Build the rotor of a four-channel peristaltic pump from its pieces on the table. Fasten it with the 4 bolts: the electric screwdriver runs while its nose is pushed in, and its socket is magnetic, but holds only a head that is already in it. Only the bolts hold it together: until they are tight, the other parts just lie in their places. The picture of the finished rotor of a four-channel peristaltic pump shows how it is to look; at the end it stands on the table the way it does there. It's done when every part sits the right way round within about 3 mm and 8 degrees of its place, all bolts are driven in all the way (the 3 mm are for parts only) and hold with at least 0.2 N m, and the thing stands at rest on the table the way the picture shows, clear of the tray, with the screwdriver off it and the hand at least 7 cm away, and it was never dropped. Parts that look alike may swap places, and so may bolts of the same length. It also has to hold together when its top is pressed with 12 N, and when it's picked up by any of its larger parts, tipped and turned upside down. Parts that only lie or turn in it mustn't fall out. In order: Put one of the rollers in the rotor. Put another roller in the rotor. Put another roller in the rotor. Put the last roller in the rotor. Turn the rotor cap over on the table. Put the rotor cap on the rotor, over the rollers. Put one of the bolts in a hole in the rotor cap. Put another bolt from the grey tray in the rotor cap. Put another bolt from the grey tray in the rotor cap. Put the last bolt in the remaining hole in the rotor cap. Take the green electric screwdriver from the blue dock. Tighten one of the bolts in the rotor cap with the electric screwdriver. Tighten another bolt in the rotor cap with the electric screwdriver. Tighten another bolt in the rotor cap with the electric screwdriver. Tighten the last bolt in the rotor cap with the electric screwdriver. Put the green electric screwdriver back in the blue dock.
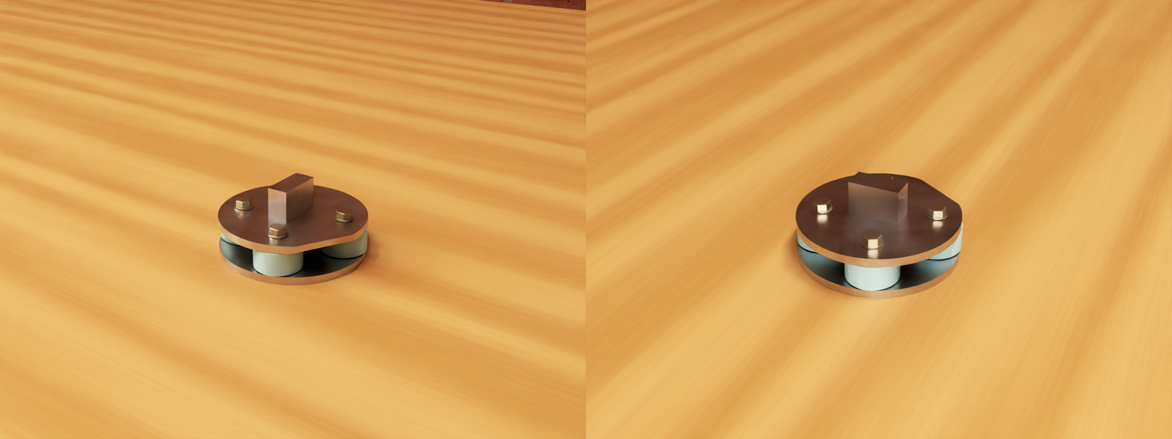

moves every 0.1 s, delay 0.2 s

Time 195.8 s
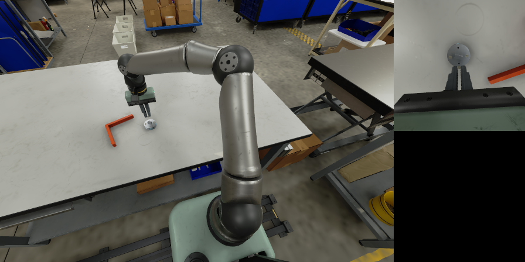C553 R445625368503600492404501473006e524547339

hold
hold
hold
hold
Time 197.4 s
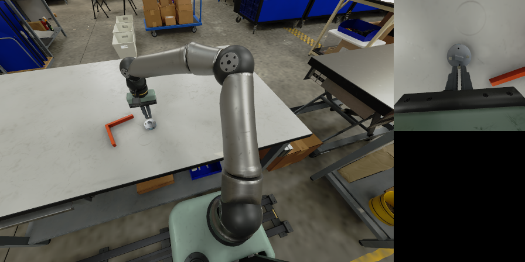C553 R446628368502600493404500473006e525547339

R500504500
R500503500
R500503500
R501502499
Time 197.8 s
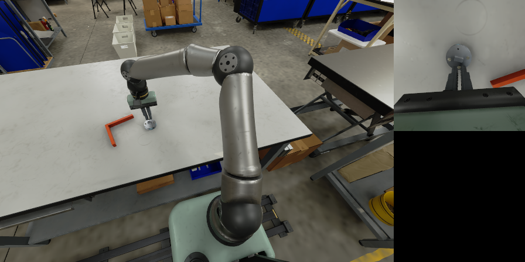C553 R445630368502600493404500473006e525548340

hold
R501500499
R500500498
hold
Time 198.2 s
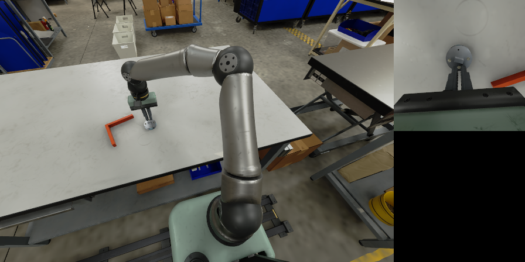C553 R446631368502600493404500473006e525548340

hold
hold
hold
hold
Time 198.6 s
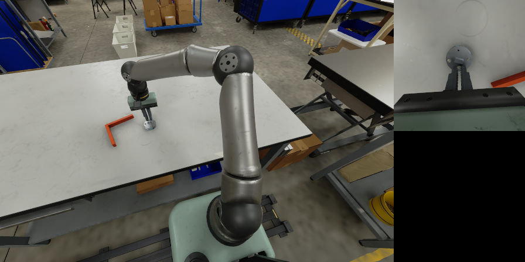C553 R446631367502600493404500473006e525548340

hold
R500500500496500499500
R500501500490500497500
R500502501486500496500
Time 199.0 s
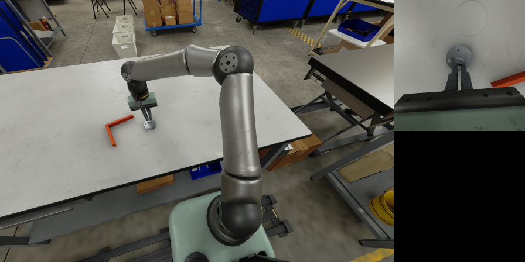C553 R446631367502600493404500473006e525548340

R500500500501500500500
hold
hold
hold
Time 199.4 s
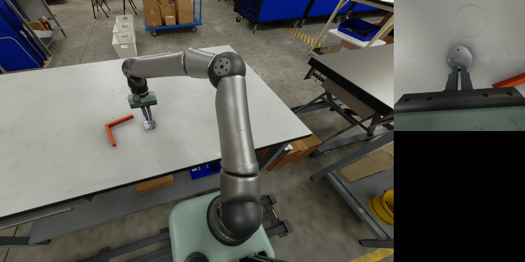C553 R446631367505599484404501473006e523551342

hold
hold
hold
hold
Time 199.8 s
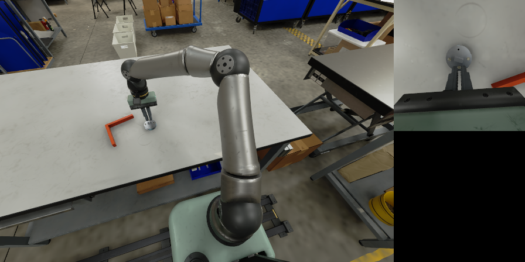C553 R446631367504599487404501473006e523550342

hold
hold
R500499500
R500497500
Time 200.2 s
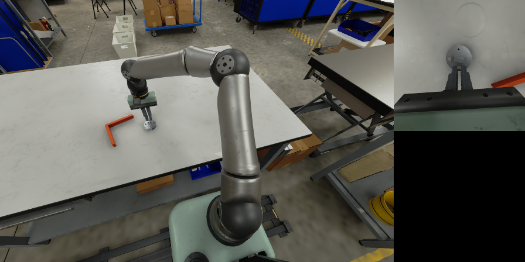C553 R446631367504599487404501473006e523550342

R500494500501500501500
R500492500502500501500
R500490500503501500500
R499489501504501500500
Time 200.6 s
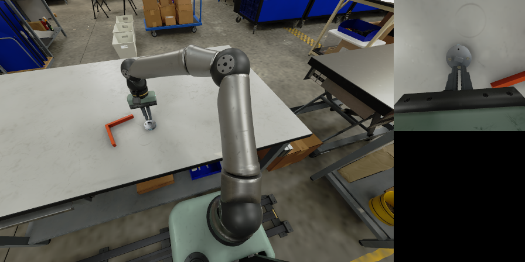C553 R446630367504599488404500473006e524549341

R499491501504500501500
hold
hold
hold
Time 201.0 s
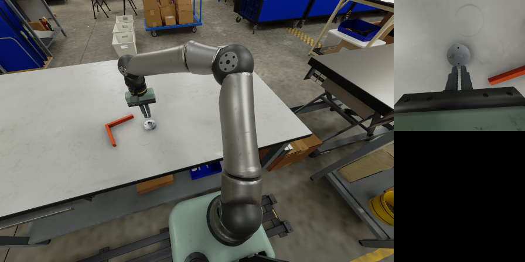C553 R445625367503600493403501474006e524546338

hold
hold
hold
hold
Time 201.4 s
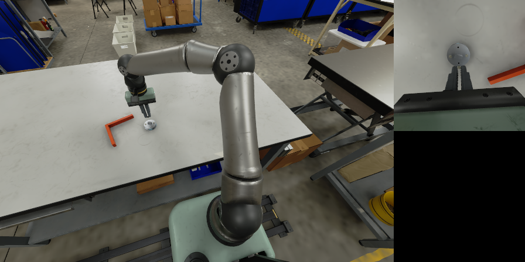C553 R445625367503600493403501474006e524546338

hold
hold
hold
hold
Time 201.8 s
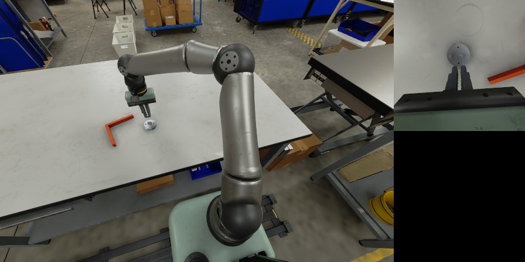C553 R445625367503600493403501474006e524546338

hold
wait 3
R500501500
R501503500
R501505500
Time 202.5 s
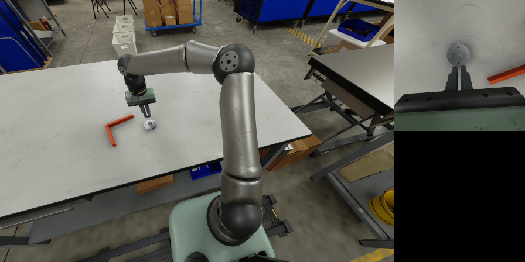C553 R445625367503600493404501474006e524546338

R501505500
R500505500
R500505500
R500505500
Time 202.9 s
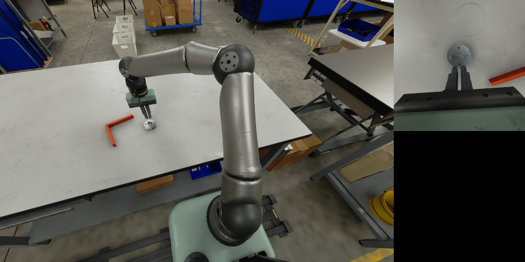C553 R446627367503600493404501474006e525546338

R500505500
R500505500
R501505500
R501503500
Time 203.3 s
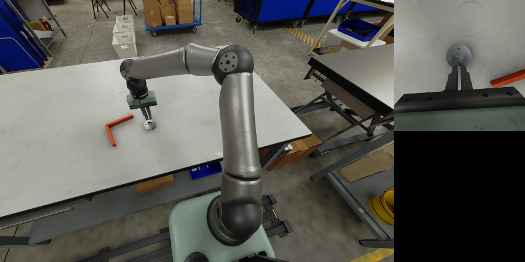C553 R446630367503600493404501474006e524547339

R500502500
R500501499
hold
R500500499
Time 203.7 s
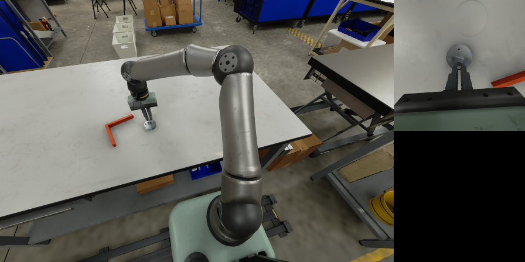C553 R446631367503600493403501474006e524547339

R500501499
hold
R500500499
hold
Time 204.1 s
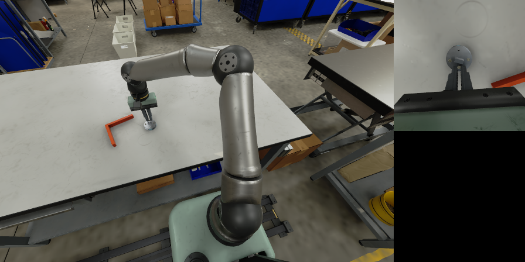C553 R446631367503600493404501474006e525547339

hold
hold
hold
R500500501495501499500
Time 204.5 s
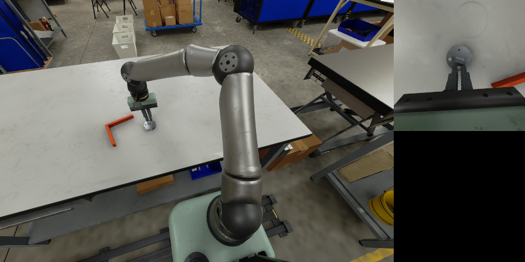C553 R446631367503600493404501474006e525547339

R500500501489501497500
R500502501485500496500
R500502501484499496500
R500502501487500496500
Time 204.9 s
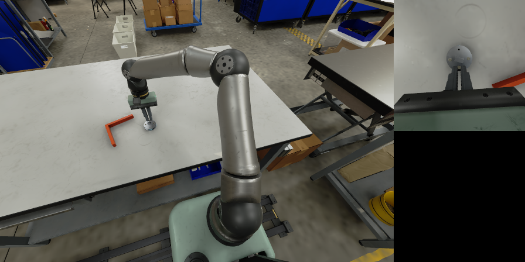C553 R446631367505598482403501475006e523550342

R500501501491500497500
hold
R500501500499500499500
hold
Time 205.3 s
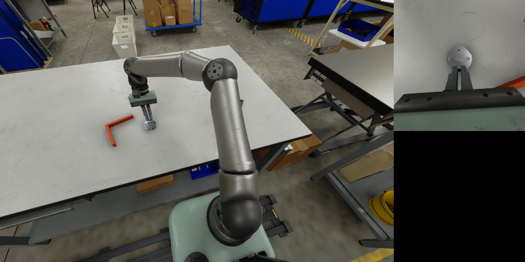C553 R446631367510593466403501474006e519559348

hold
hold
hold
hold
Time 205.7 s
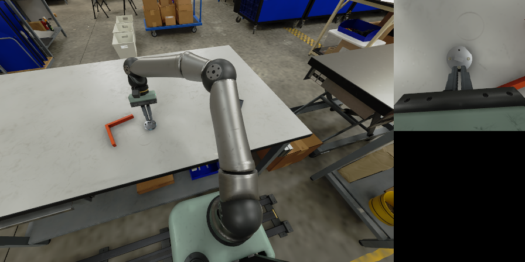C553 R446631367511593466403502474006e518559348

hold
hold
hold
hold
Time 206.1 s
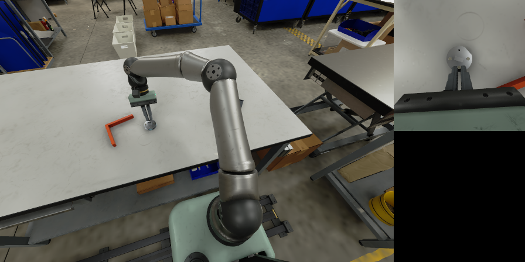C553 R446631367511593466403501474006e518559348

hold
hold
hold
hold
